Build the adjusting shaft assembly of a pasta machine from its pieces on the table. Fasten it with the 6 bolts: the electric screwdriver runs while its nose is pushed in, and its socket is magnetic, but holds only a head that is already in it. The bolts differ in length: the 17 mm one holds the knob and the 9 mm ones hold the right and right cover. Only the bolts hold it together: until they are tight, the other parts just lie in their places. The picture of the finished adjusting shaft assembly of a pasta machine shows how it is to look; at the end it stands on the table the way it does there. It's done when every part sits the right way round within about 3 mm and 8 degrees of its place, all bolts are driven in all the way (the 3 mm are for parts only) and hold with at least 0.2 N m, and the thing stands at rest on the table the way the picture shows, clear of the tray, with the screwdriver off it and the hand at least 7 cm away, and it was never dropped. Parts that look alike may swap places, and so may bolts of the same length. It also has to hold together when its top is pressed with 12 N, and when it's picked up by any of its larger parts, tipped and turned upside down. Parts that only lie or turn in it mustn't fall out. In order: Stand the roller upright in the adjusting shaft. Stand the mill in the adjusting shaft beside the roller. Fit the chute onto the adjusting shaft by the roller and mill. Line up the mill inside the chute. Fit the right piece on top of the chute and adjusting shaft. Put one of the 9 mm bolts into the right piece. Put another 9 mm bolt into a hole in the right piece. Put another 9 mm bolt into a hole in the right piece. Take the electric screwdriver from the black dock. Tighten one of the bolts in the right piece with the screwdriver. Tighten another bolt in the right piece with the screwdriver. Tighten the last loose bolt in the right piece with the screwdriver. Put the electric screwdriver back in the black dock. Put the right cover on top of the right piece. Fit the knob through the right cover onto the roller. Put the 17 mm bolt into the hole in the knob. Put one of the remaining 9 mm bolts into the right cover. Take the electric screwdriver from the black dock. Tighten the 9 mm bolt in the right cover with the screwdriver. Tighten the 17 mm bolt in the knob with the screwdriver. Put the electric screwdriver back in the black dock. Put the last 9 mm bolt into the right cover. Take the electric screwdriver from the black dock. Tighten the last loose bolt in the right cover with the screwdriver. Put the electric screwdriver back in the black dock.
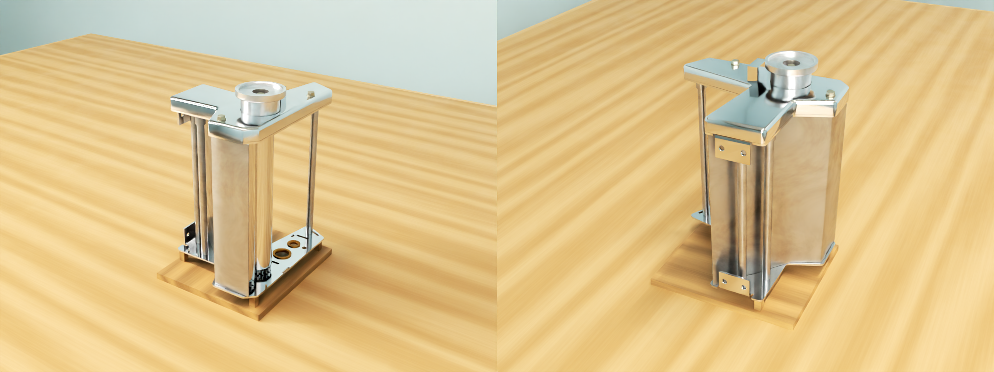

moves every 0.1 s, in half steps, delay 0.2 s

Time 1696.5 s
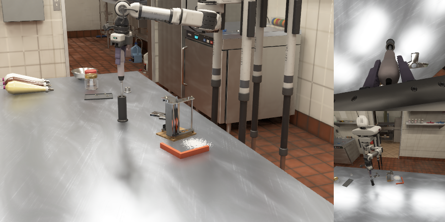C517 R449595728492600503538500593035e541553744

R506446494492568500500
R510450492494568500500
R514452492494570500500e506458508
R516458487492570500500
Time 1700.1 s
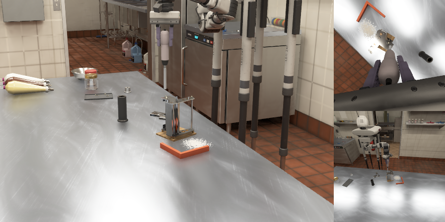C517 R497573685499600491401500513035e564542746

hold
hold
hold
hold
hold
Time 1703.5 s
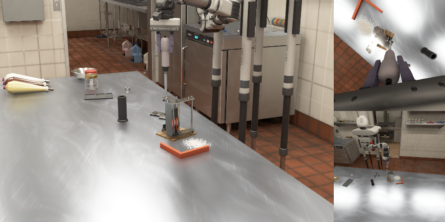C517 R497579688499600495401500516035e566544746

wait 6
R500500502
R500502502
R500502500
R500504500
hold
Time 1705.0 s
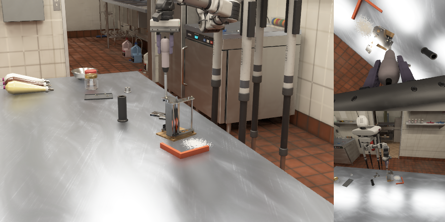C517 R497580688499600495401500516035e566544746

hold
hold
hold
hold
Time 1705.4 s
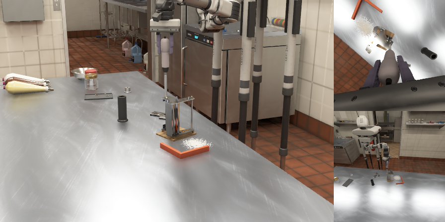C517 R497580688499600495401500516035e566544746

hold
hold
R500498498
R502500498
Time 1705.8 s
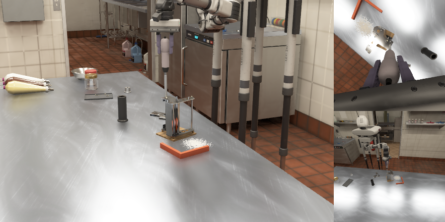C517 R497580688499600495401500516035e566544746

hold
R504502502
R504502504
R502500504
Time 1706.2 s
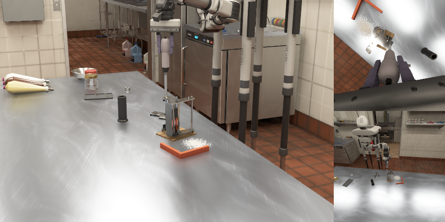C517 R497580688499600495401500516035e566545746

R498500502500500498500
hold
hold
R500500498
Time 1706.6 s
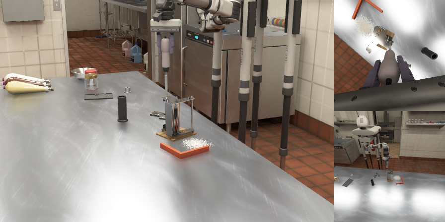C517 R498580688500600494401501516035e566544746

hold
R500500498
hold
hold
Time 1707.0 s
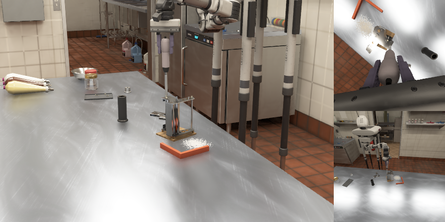C517 R498580688500600495401501516035e566544746

hold
hold
hold
hold
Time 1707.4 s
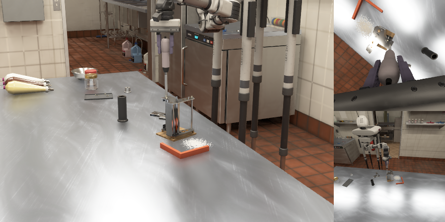C517 R498580688500600495401501516035e566544746

Re504492502
hold
hold
hold
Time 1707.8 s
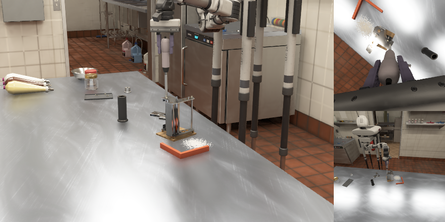C517 R498580688500600494401501516035e566544746

R500502500
R500506500
hold
R500506498
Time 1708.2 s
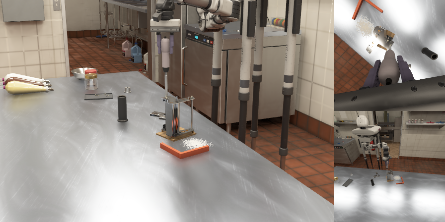C517 R498580688500600494401501516035e566543746

R500508498
R502508500
hold
R498508502
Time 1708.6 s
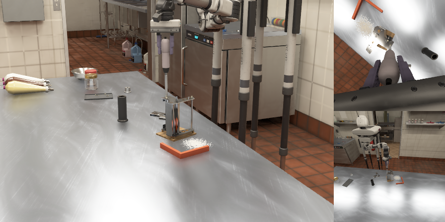C517 R498580688500600494401501516035e566544746

hold
hold
R496508500
hold
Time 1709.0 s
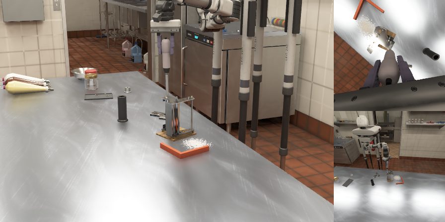C517 R498580688501600493401502516035e567543746

R494506500
R496508500
hold
R498508502
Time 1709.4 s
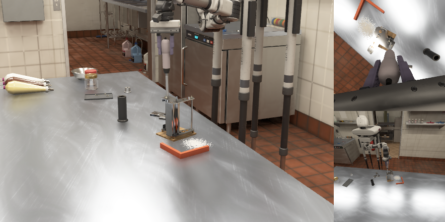C517 R498581688501600493401502516035e566543746

R498508504
hold
R496508504
R494510502
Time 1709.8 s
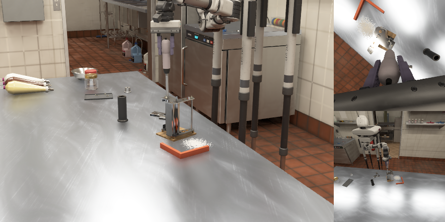C517 R498581688501600493401502516035e567544746

hold
hold
R496508500
hold
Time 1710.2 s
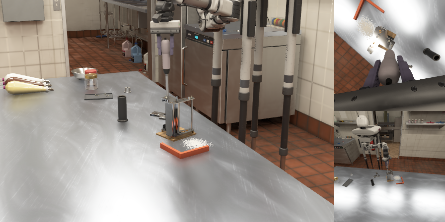C517 R498581688501600493401502516035e567544746

R496510500
hold
R496510502
hold
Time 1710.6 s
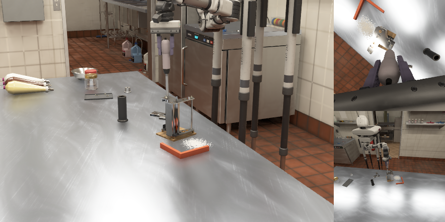C517 R498581688501600493401502516035e566544746

hold
hold
hold
hold
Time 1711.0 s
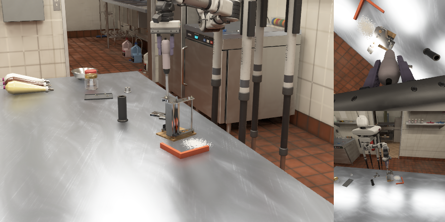C517 R498581688501600493401502516035e567544746

hold
hold
hold
hold
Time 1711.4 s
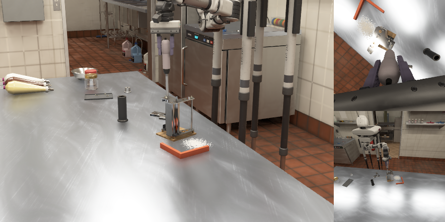C517 R498581688501600493401502516035e567544746

hold
hold
hold
hold
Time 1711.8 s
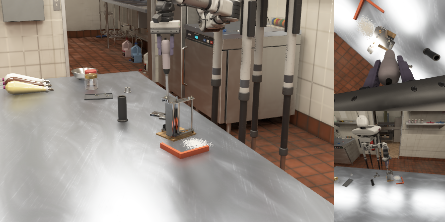C517 R498581688501600493401502516035e567544746

hold
hold
hold
hold
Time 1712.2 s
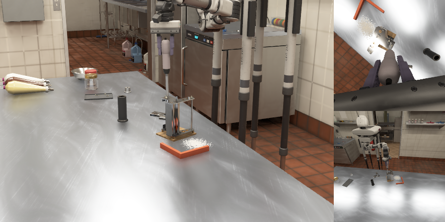C517 R498581688501600493401502516035e567544746

hold
hold
hold
hold
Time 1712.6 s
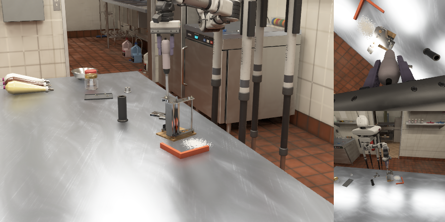C517 R498581688501600493401502516035e567544746

hold
Re504492504
hold
hold
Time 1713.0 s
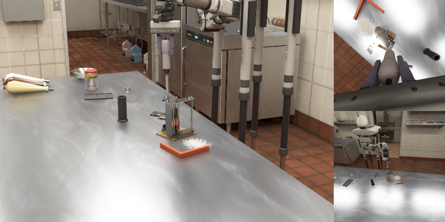C517 R498581688501600493401502516035e567544746

R496512500
hold
hold
R496510502
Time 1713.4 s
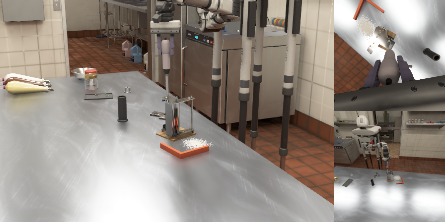C517 R498581688501600493401502516035e567542746

R496502502
R496492500
R496486500
R496480502
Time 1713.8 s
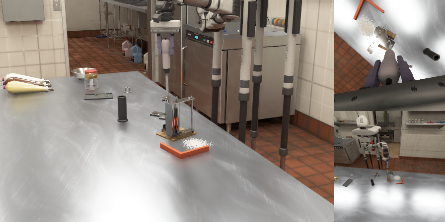C517 R498580688501600493401502516035e567542746

R498474502
R502474500
R502484500
hold
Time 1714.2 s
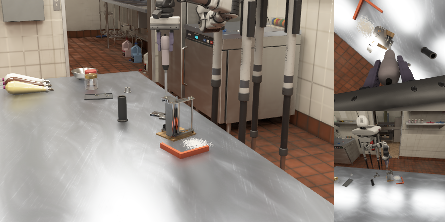C517 R498577688500600494401501516035e566540747

R500498500
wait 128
R500496498
R500494492
R500492486
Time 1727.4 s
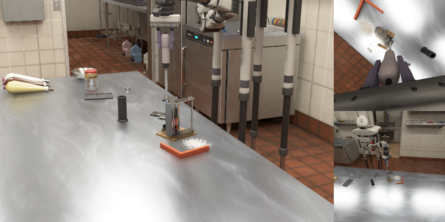C517 R498575688500600494401501516035e565539747

R499492482
R497492482
hold
R500496498
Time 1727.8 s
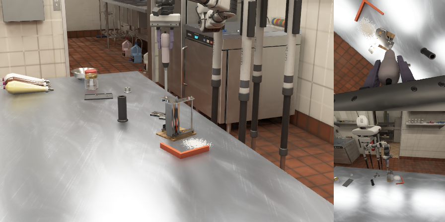C517 R498574685500600494401501516035e563539747

hold
hold
R500498500
hold
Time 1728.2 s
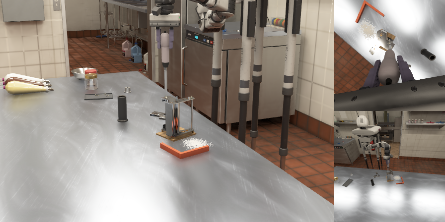C517 R497574684500600494401501516035e561539747

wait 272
R500502506
R501512518498500502500
R501518524496500502500
R501522520
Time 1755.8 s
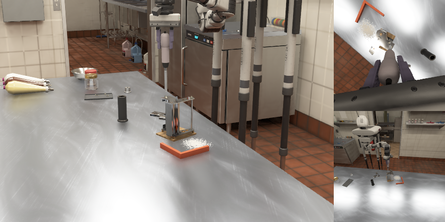C517 R497575685500600494401501516035e562539747

R500518512498500500500
hold
hold
hold
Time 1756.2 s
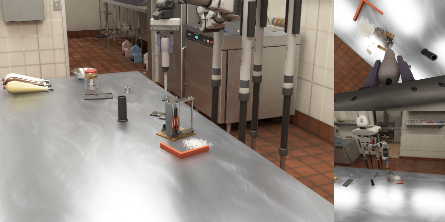C517 R497579688499600492401500516035e568541747

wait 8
R498500500
R498502500
R500504502
R500504502
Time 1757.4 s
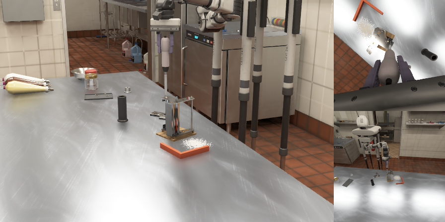C517 R497579688499600492401500516035e568541747

R500502500
R500504500
R500498500
hold
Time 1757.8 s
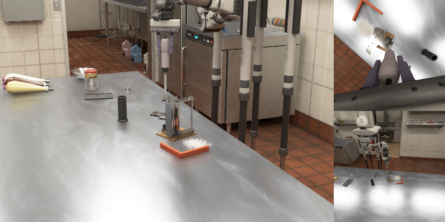C517 R497580688499600492401500516035e568541747

hold
hold
hold
hold
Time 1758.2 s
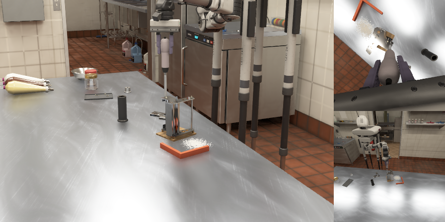C517 R497580688499600492401500516035e568541747

hold
hold
hold
hold
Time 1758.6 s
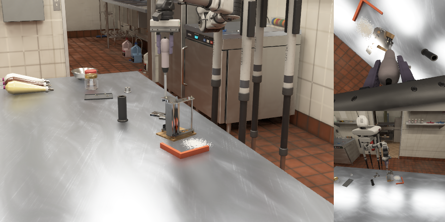C517 R497580688499600492401500516035e568541747

R500500498
hold
R502502500
hold
